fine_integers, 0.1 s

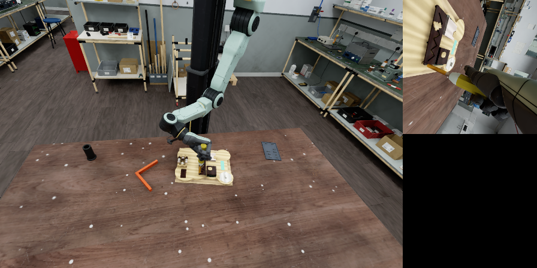R 194 -560 936, 68 -62 -39, 64 76 -10, 0, tips 80 115 95, 28 41 85, 7 39 69, -16 37 60. Base. Camera 347 -1039 1592, -28 68 -68, 89 45 9
19411,-55985,93611,6255,19145,-5432,0,7968,11461,9491,2822,4080,8518,653,3874,6927,-1578,3693,5969,0,0,0

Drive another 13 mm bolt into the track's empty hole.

19343,-55831,93587,6263,19173,-5427,0,7871,11398,9557,2829,4086,8187,641,4241,6848,-1586,4183,5848,0,2,1
